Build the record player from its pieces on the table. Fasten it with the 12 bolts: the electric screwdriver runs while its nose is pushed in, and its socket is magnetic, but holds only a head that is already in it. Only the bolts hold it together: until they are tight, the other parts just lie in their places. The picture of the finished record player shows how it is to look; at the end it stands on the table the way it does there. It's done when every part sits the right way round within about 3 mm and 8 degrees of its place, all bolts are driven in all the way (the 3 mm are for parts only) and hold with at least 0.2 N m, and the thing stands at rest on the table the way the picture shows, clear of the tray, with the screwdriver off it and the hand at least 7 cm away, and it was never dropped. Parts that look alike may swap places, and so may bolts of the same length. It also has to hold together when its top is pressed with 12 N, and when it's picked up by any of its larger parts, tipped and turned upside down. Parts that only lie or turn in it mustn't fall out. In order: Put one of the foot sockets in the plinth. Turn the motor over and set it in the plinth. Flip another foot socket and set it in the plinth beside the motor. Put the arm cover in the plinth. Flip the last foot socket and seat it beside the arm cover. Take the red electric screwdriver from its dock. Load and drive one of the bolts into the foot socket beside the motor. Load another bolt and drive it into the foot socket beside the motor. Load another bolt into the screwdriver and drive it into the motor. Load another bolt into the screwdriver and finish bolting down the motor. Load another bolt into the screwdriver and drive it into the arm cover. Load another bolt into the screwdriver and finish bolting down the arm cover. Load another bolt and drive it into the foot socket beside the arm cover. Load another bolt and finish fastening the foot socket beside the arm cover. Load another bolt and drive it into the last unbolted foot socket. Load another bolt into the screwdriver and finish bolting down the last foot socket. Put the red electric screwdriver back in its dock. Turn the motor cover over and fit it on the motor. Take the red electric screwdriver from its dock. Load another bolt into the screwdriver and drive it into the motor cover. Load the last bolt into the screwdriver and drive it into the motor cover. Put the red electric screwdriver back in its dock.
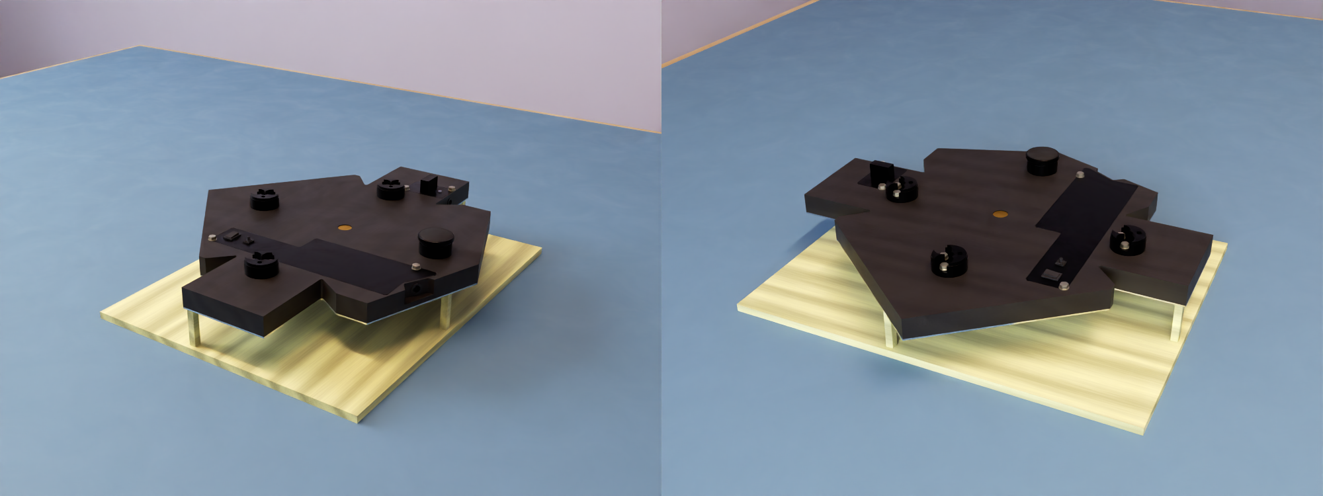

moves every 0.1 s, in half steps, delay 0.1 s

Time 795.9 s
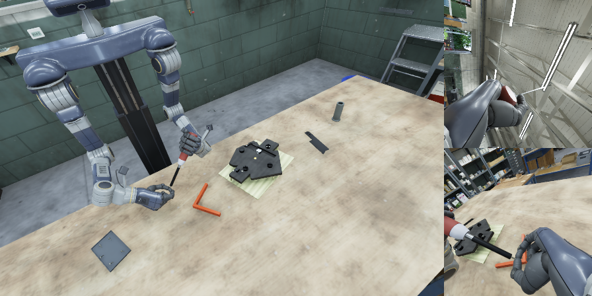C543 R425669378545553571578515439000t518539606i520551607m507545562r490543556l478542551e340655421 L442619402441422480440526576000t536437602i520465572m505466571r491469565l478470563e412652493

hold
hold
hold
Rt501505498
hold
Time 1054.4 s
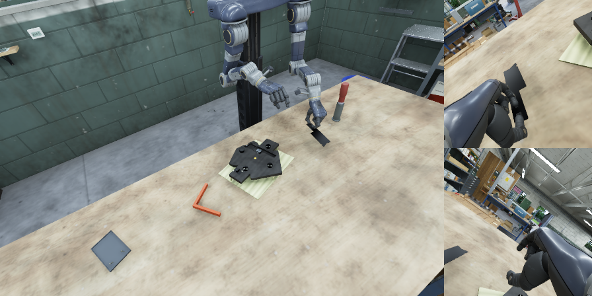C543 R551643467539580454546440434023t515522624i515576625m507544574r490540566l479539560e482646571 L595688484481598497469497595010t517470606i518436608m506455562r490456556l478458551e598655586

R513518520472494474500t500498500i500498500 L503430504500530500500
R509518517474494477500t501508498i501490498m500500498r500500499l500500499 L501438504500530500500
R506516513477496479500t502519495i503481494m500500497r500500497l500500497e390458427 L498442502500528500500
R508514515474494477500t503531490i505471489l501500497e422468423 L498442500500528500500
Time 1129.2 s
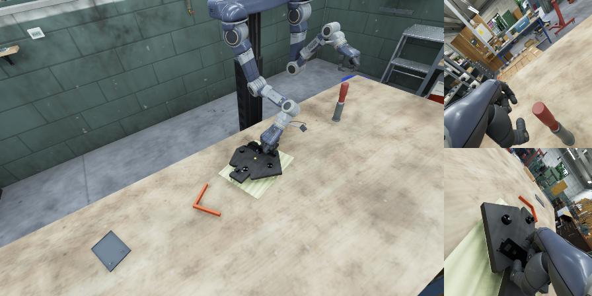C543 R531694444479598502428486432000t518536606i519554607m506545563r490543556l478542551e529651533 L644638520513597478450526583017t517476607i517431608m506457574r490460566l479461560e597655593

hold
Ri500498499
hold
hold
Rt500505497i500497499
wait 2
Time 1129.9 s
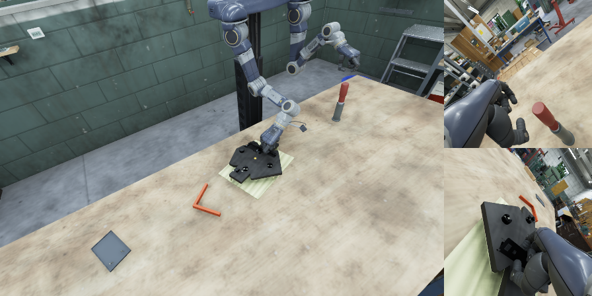C543 R531694444479598503428487431000t518536606i519554607m506545563r490543556l478542551e529651533 L644638520513597478450526583017t517476607i517431608m506457574r490460566l479461560e597655593

hold
hold
hold
hold
hold
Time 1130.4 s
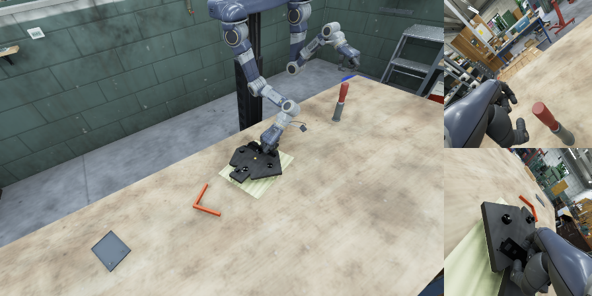C543 R531694444479598503428487431000t518536606i519554607m506545563r490543556l478542551e529651533 L644638520513597478450526583017t517476607i517431608m506457574r490460566l479461560e597655592

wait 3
Rt500505498
hold
Rt500503499i500498499
Rt500500499i500499500
Rt500498500i500501500
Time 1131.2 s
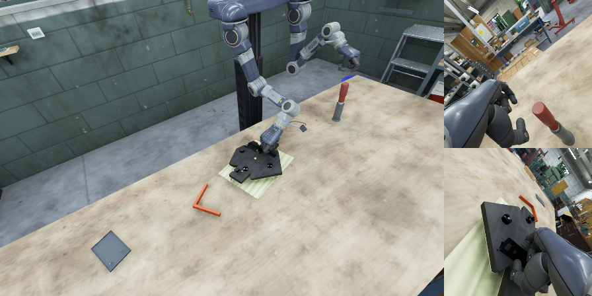C543 R531694444479598503428487431000t518536606i519554608m506545563r490543556l478542551e529651533 L644638520513597478450526583017t517476607i517431608m506457574r490460566l479461560e597655592

Rt500497500i500503500
Rt500497500
hold
hold
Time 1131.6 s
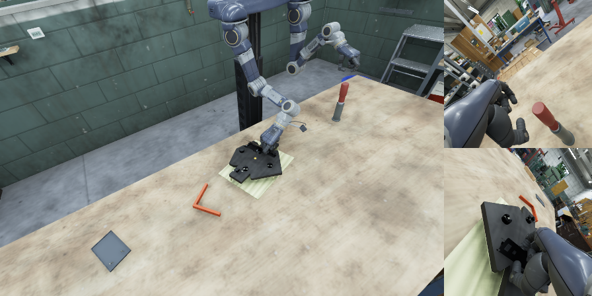C543 R531694444479598503428487431003t518533606i519557608m506545563r490543556l478542551e529651533 L644638520513597478450526583017t517476607i517431608m506457574r490460566l479461560e597655593

hold
Rt500494501i499507500m500499503r500498502l500499502
R498498500t500493501m500499506r500499504l501498503
R498498498t499491501i498509500r500497505l501497504
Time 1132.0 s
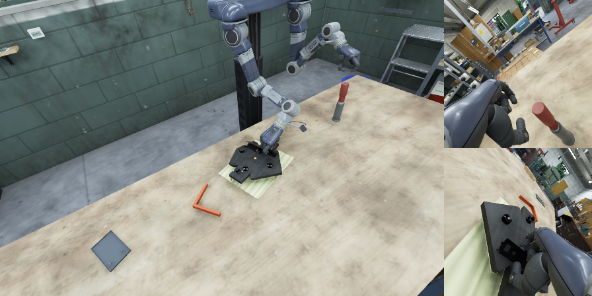C543 R531694444479598503428487431009t518529606i518562608m506544565r490542557l478541553e529650533 L644638520513597478450526583017t517476607i517431608m506457574r490460566l479461560e597655592

R497500496t499489501i499508500m500500506r500499506l500499505
R495500495t499489501i499507500m500500506l500499503
R493500497t497487499i499508500r500500504
R494502499r500500503l500500503
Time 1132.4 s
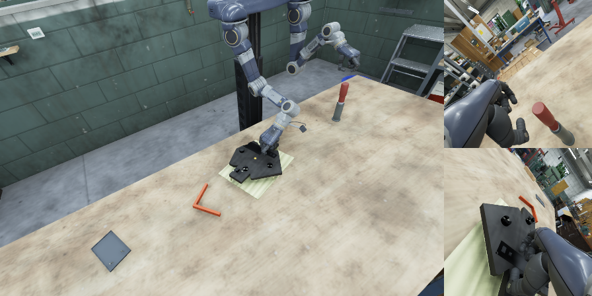C543 R530694442479598503428487431025t516518607i517571608m506544573r490541563l479539557e529650533 L644638520513597478450526583017t517476607i517431608m506457574r490460566l479461560e597655593

R496502501m500500501
Rt500496498l500500502
hold
Rt501498498
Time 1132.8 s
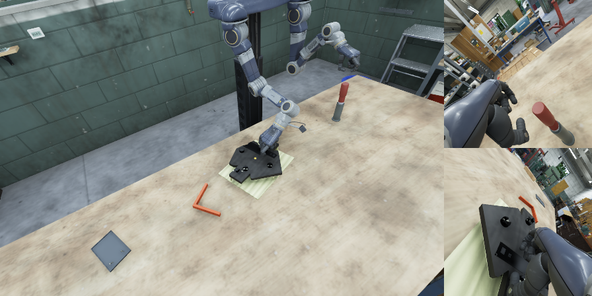C543 R530694442479598503428487432030t514515607i516575608m506544574r490541565l479539559e529650532 L644638520513597478450526583017t517476607i517431608m506457574r490460566l479461560e597655593

Rt502498498
Rt502499497
hold
R498502500
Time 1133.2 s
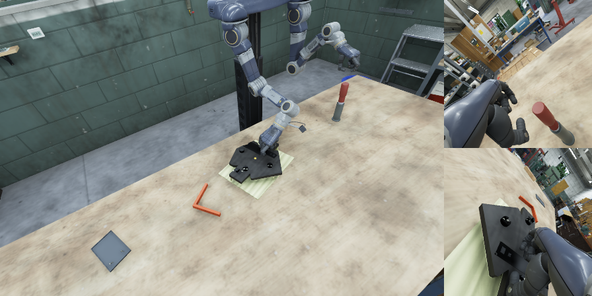C543 R530694442479598503428487431028t516516607i516575608m506544574r490541566l479539559e529650532 L644638520513597478450526583017t517476607i517431608m506457574r490460566l479461560e597655592

Rt501498498
Rt501498498
hold
hold
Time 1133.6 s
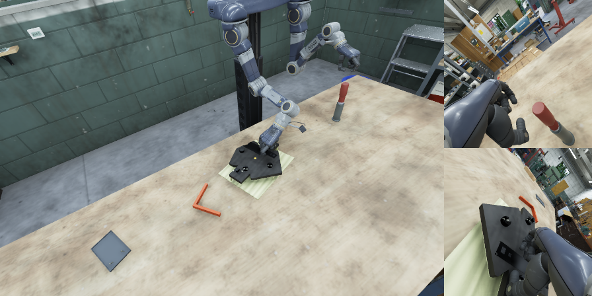C543 R530694442479598503428487431027t516517606i516575608m506544574r490541566l479539559e529650532 L644638520513597478450526583017t517476607i517431608m506457574r490460566l479461560e597655592

Rt501498498
hold
Rt501499498
hold
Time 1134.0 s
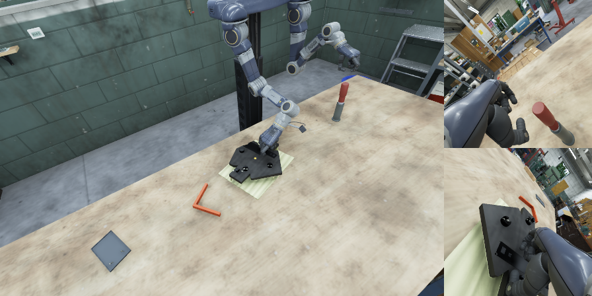C543 R530694442479598503428487431027t516517606i516575608m506544574r490541566l479539559e529650532 L644638520513597478450526583017t517476607i517431608m506457574r490460566l479461560e597655592

hold
hold
R498496500
R498492500t500502500i500495500
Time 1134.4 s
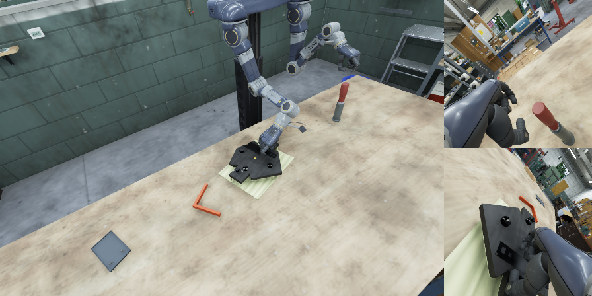C543 R530694442479598503428487431026t517518606i516575608m506544574r490541566l479539559e529650532 L644638520513597478450526583017t517476607i517431608m506457574r490460566l479461560e597655592

R500488500498500498500t501511500i502488500
R502486500497500494500i501488500
R504486497497498490500t501510500i501494499
R505488493496496486500t500505500i500497499
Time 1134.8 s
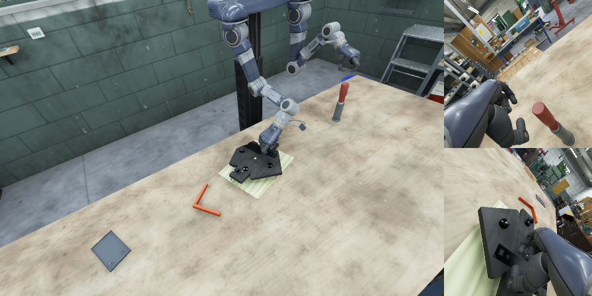C543 R531691442483599501428489431010t518528606i518563608m506544574r490541566l479539559e529650533 L644638520513597478450526583017t517476607i517431608m506457574r490460566l479461560e597655592

R508494489493496483500t499499500
R508498489491496481500t499495500i501496499m500500499r500500499l500500499
R508500489491496479500t500498499i501494498m500500497r500500497l501500497
R510500488491496479500t500501499
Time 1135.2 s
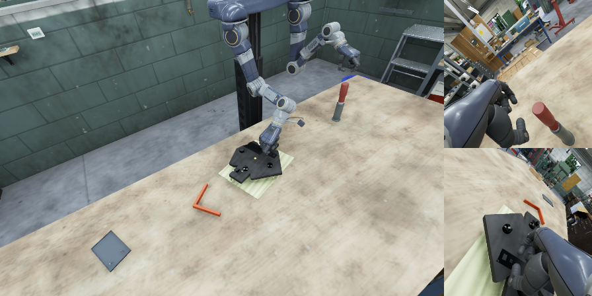C543 R533691439497600495429495429010t517527606i518560607m506544573r490541564l479539558e527651534 L644638520513597478450526583017t517476607i517431608m506457574r490460566l479461560e597655592

R511500490493496483500m500500497r500500497l501501497
R509500493494496485500t500502499i500499500m500500497r500500497l501500497
R507500495494498489500t500502499m500500497l500500498
R506500497497500492500t500502500m500500497r500500497l500500498
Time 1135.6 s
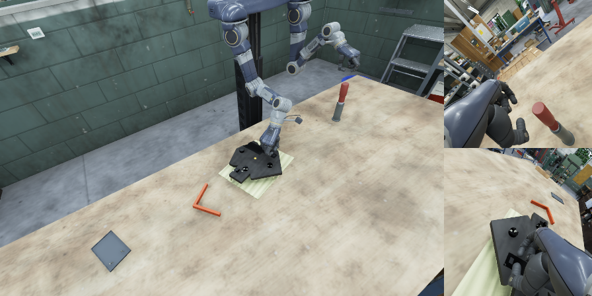C543 R536691436509599491431499428006t517530605i519557606m507544569r490541561l480539555e525652535 L644638520513597478450526583017t517476607i517431608m506457574r490460566l479461560e597655592

Rm500500497r500500497l500500498
Rt500502501i499505502m500500506r500500505l500500503
hold
Rt500501501
